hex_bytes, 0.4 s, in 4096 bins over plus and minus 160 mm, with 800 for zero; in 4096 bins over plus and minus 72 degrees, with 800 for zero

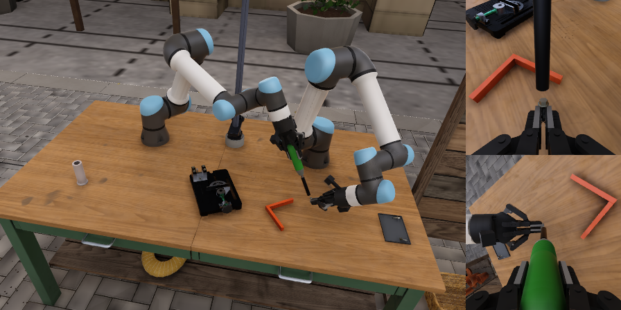R 260 771 1061, 40 87 -29, -71 50 50, 33. L 364 947 986, -64 62 45, 58 0 82, 4. Camera 1048, 2 60 80, 100 -3 0

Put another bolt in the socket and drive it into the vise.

7FC7F981C800800800B9580D7FE7FD800800800FFF
